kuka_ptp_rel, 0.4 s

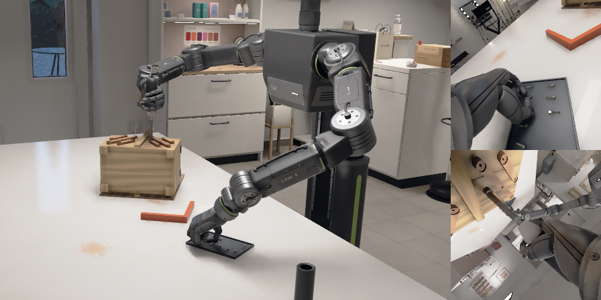R joints 62 68 -74 105 -28 38 2, 530 -161 282, 79 59 -15, -61 76 -22, 0, tips 13 40 102, 17 46 103, 4 30 99, -11 39 103, -23 39 90. L joints 49 55 -80 79 96 -27 -17, 526 261 5, -11 -20 -97, -88 48 0, 3, tips 15 -28 90, 15 -51 91, 6 -37 62, -9 -34 55, -18 -33 50. Torso joints 747. Base. Camera 1152 1484 622, -47 -84 -26, -88 48 4

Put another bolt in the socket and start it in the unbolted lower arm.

R: SET_thumb({thumb_x 1.3, thumb_y 0.6, thumb_z -0.6})
L: PTP_REL {A1 -0.25, A2 -0.24, A3 0.14, A4 -0.39, A5 0.21, A6 0.07, A7 -0.42}
L: GRIP(3.8)
